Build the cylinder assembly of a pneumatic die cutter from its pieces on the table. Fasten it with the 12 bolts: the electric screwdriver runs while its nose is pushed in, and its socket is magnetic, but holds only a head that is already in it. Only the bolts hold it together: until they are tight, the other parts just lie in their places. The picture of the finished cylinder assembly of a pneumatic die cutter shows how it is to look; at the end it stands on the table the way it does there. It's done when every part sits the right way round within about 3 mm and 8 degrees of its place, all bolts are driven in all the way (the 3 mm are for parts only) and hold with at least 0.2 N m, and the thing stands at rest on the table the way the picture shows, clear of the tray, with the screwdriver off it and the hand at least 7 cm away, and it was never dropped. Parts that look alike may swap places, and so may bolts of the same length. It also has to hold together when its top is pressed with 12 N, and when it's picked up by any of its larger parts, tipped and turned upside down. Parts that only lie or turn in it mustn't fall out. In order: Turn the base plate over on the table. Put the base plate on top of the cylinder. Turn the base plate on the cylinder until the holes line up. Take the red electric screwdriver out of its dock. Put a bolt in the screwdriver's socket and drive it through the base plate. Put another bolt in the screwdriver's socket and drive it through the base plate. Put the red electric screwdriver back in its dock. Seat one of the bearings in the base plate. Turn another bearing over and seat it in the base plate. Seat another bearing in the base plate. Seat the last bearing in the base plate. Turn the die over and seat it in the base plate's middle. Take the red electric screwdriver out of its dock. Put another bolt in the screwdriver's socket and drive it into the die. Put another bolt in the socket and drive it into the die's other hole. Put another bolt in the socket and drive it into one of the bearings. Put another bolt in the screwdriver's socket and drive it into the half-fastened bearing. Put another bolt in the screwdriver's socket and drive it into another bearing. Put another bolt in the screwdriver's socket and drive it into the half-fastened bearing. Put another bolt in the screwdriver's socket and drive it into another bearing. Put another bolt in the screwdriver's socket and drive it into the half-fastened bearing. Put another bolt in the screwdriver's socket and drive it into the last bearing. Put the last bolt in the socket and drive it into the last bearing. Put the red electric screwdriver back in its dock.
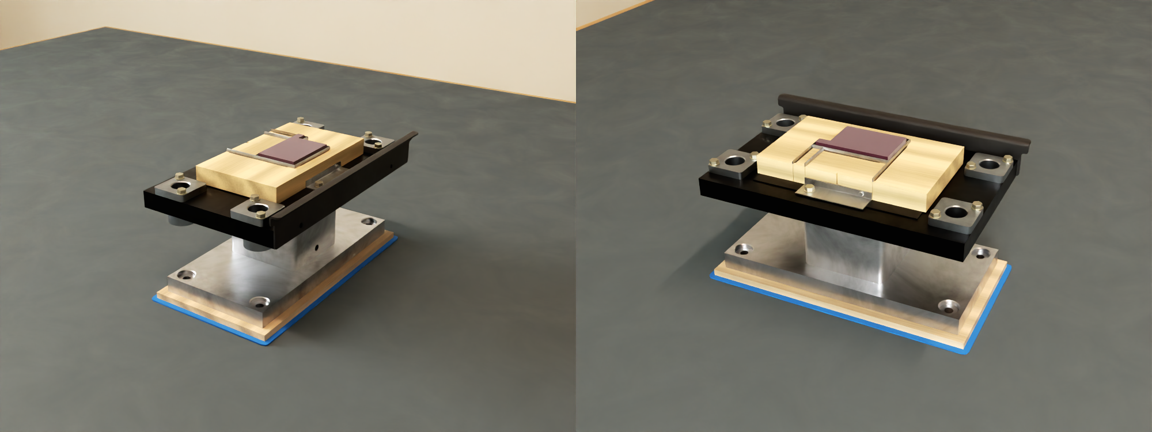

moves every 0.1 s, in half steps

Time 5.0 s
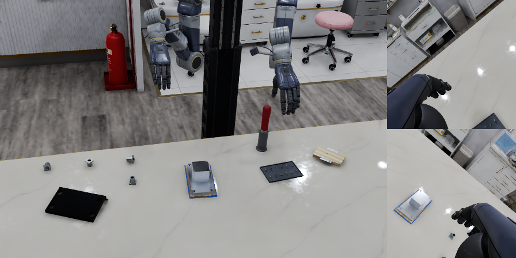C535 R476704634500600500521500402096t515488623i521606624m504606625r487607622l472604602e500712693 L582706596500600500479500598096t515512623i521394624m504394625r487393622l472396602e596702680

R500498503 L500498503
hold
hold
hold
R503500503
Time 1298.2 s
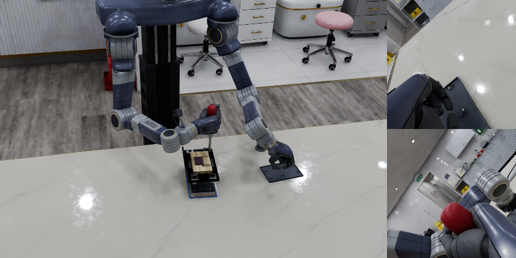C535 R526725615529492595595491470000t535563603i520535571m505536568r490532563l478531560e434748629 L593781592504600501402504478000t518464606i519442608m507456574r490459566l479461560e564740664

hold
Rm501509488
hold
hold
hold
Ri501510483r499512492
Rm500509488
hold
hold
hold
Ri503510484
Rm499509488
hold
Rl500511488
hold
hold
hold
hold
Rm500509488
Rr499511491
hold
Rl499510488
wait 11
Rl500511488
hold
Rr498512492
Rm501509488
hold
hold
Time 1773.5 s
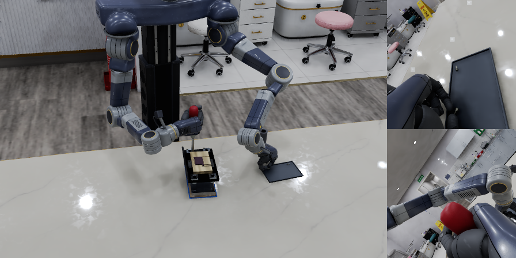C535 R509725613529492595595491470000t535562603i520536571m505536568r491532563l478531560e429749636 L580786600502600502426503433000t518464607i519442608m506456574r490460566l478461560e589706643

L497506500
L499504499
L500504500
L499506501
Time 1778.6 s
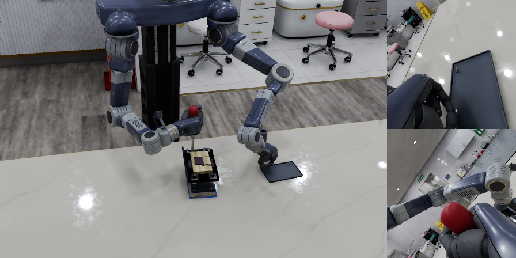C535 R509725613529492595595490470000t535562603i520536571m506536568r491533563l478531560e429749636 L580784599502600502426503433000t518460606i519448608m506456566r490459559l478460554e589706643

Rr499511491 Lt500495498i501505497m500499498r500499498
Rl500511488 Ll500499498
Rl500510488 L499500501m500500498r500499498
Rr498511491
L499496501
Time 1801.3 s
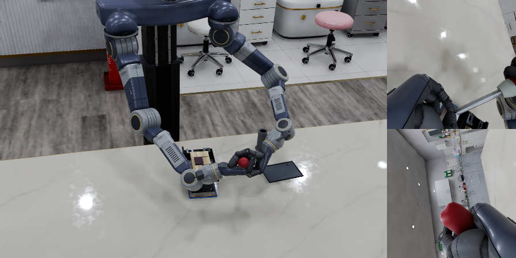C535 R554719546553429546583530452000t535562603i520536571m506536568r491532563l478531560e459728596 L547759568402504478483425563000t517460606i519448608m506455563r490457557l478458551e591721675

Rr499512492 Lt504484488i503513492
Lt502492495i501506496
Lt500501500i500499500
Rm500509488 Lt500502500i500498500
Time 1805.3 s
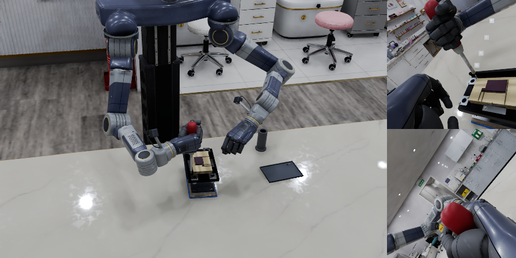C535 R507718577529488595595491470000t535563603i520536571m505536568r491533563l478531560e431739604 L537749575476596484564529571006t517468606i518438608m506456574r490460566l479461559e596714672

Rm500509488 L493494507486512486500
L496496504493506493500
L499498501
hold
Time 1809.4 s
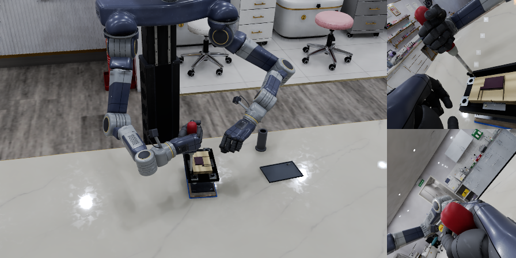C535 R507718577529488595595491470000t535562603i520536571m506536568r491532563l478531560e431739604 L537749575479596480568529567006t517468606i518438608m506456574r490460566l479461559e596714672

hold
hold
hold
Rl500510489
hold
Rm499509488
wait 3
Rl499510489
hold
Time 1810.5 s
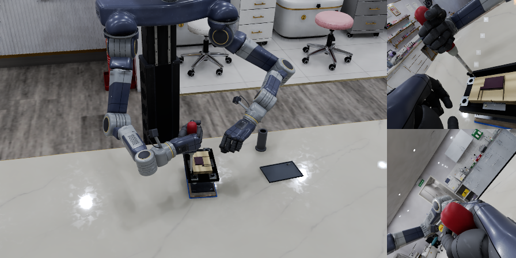C535 R507718577529488595595491470000t535562603i520536571m505536568r491532563l478531560e431739604 L537749575479596480568529567006t517468606i518438608m506456574r490460566l479461559e596714672

hold
Rm500509488
hold
Ri502510484
Rr499512492
Rl500510488
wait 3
Rm501509488
hold
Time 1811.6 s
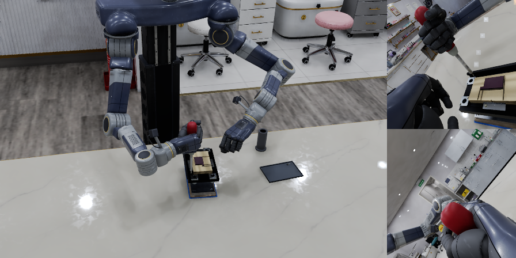C535 R507718577529488595595491470000t535562603i520536571m506536568r491533563l478531560e431739604 L537749575479596480568529567006t517468606i518438608m506456574r490460566l479461559e596714672

hold
hold
hold
Rm500509488
hold
Rr498511491
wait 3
R501500501m499509488
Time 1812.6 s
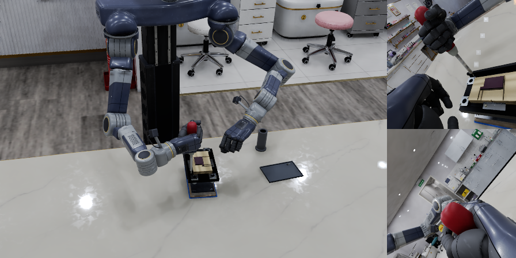C535 R507718577529488595595491470000t535562603i520536571m506536568r490532563l478531560e431739604 L537749575479596480568529567006t517468606i518438608m506456574r490460566l479461559e596714672

R503502500
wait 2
R499498501
Rm500509488r499511492
hold
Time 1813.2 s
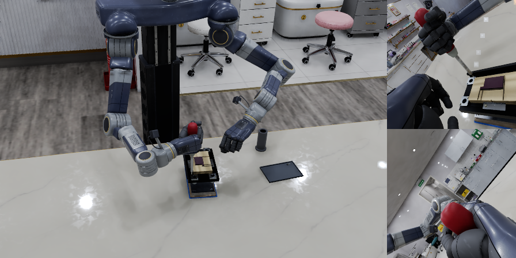C535 R508719577529488595595491470000t535562603i520536571m505536568r490532563l478531560e432739604 L537749575479596480568529567006t517468606i518438608m506456574r490460566l479461559e596714672

hold
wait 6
Rm501509488
hold
Rr500511492
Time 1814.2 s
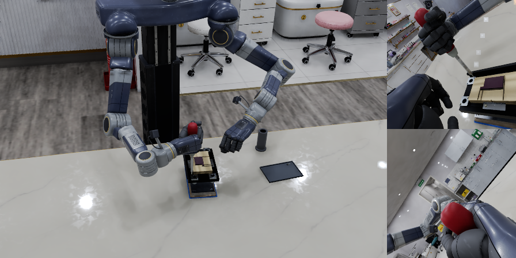C535 R508719577529488595595491470000t535562603i520536571m506536568r491532563l478531560e432739604 L537749575479596480568529567006t517468606i518438608m506456574r490460566l479461559e596714672

hold
hold
Rm500509488
hold
Rr499511491
hold
Rr498511491
hold
Rm499509488
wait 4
Rm500509488
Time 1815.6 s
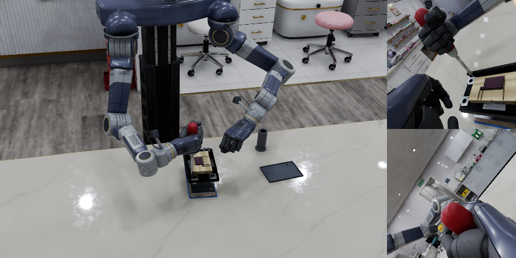C535 R508719577529488595595491470000t535562603i520536571m505536568r491532563l478531560e432739604 L537749575479596480568529567006t517468606i518438608m506456574r490460566l479461559e596714672

Rr499512492
hold
hold
hold
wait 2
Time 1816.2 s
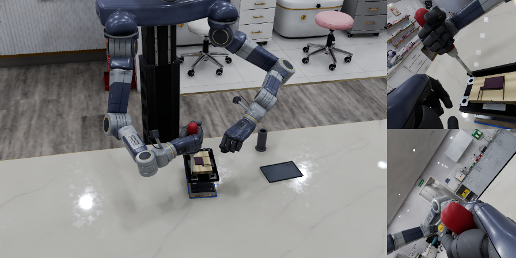C535 R508719577529488595595491470000t535562603i520536571m505536568r491533563l478531560e432739604 L537749575479596480568529567006t517468606i518438608m506456574r490460566l479461559e596714672

hold
hold
hold
hold
Rm501509488
hold
hold
Rr499511491
Rm500509488
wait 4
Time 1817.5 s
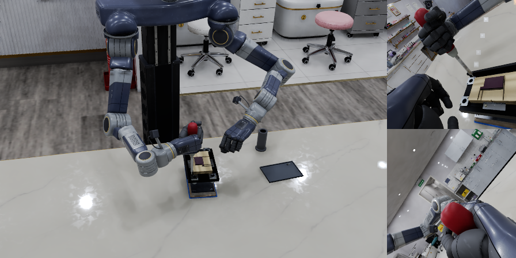C535 R508719577529488595595491470000t535562603i520536571m506536568r491532563l478531560e432739604 L537749575479596480568529567006t517468606i518438608m506456574r490460566l479461559e596714672

hold
hold
hold
Ri503510485m499509488
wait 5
Rm500509488
hold
hold
Ri502509484r498511492
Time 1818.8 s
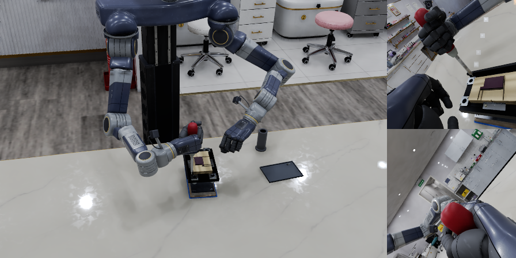C535 R508719577529488595595491470000t535562603i520536571m505536568r490532563l478531560e432739604 L537749575479596480568529567006t517468606i518438608m506456574r490460566l479461559e596714672

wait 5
Rm501509488
hold
hold
hold
R500500503r499512492
hold
R500502503m500509488
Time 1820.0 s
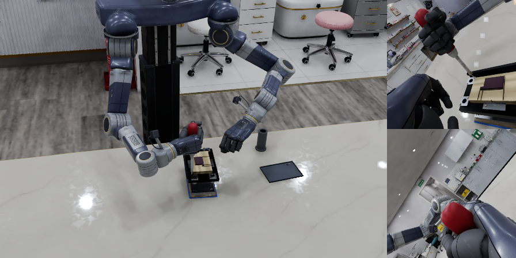C535 R508719577529488595595491470000t535562603i520536571m506536568r491533563l478531560e432739604 L537749575479596480568529567006t517468606i518438608m506456574r490460566l479461559e596714672

R499502501
R497502503
R497502503
R500502503r499511491
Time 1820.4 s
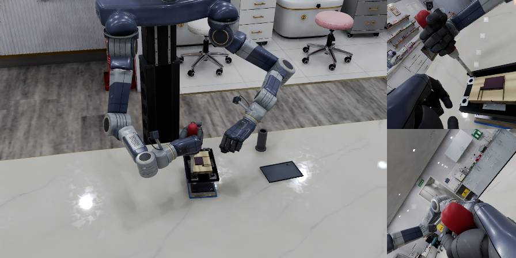C535 R508720577529488595595491470000t535562603i520536571m506536568r491533563l478531560e432739604 L537749575479596480568529567006t517468606i518438608m506456574r490460566l479461559e596714672

R503500503
Ri502509484
R500498506
R497498506m499509488
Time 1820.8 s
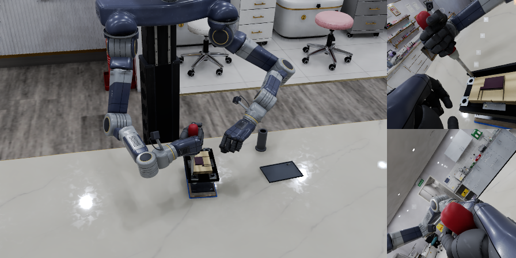C535 R508721577529488595595491470000t535562603i520536571m506536568r491532563l478531560e432739604 L537749575479596480568529567006t517468606i518438608m506456574r490460566l479461559e596714672

R494498506
R494498503
R494498500
R497498497
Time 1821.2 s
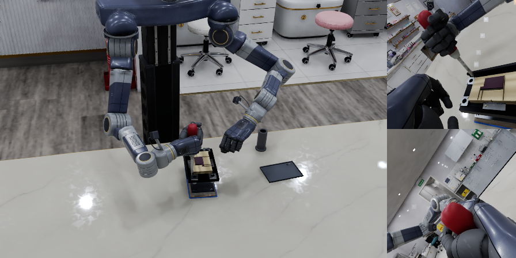C535 R508721577529488595595491470000t535562603i520536571m505536568r491532563l478531560e432739604 L537749575479596480568529567006t517468606i518438608m506456574r490460566l479461559e596714672

hold
R500498500m500509488
R501498501
R503498503
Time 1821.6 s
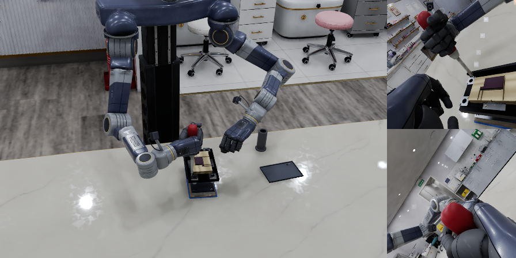C535 R508721577529488595595491470000t535562603i520536571m505536568r491532563l478531560e432739604 L537749575479596480568529567006t517468606i518438608m506456574r490460566l479461559e596714672

R501498504
R500496506
R499496507
R497498506
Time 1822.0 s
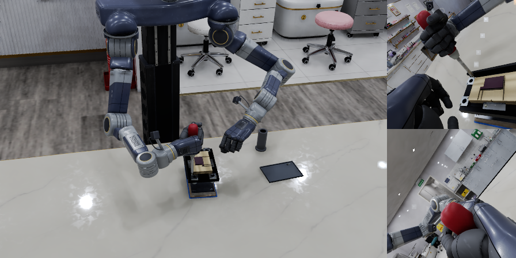C535 R508720577529489595595491470000t535562603i520536571m505536568r491532563l478531560e432739604 L537749575479596480568529567006t517468606i518438608m506456574r490460566l479461559e596714672

R496500501
Rm501509488
R497498500
hold
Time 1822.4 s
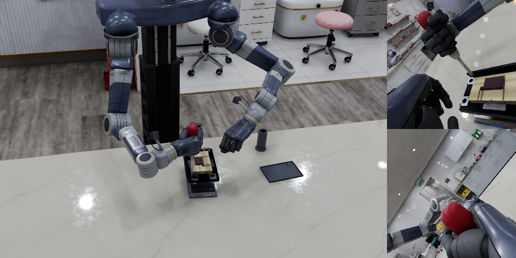C535 R508721577529488595595491470000t535562603i520536571m506536568r491532563l478531560e432739604 L537749575479596480568529567006t517468606i518438608m506456574r490460566l479461559e596714672

R499500501
hold
hold
Rm500509488r499512492
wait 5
Rm499509488
hold
hold
hold
hold
Rr499511491
hold
Rm500509488
hold
hold
hold
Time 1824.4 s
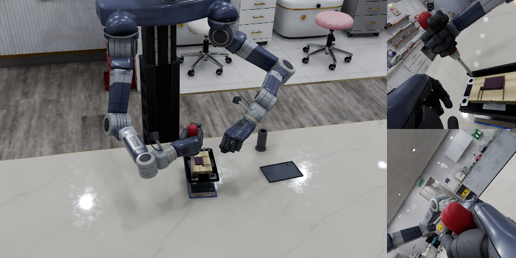C535 R508721577529488595595491470000t535562603i520536571m505536568r491532563l478531560e432739604 L537749575479596480568529567006t517468606i518438608m506456574r490460566l479461559e596714672

hold
hold
hold
hold
Rm501509488r498511492
hold
hold
hold
hold
hold
hold
Rm500509488
hold
Rr499511492
hold
hold
hold
Rm499509488
hold
hold
Ri502509483
hold
hold
hold
Rm500509489r499511491
hold
hold
hold
Ri502510484
hold
Rm501509488
hold
hold
hold
hold
Ri503510484r499512492
Rm500509488
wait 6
Rm499509488
hold
hold
hold
hold
Rm500509488
Rr499511491
hold
hold
R497500500i503510485
R496500499
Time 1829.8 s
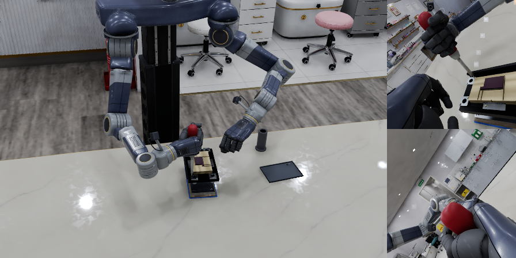C535 R508721577529488595595491470000t535562603i520536571m505536568r491532563l478531560e432739604 L537749575479596480568529567006t517468606i518438608m506456574r490460566l479461559e596714672

R497500500
hold
R500500503
hold
R499498504
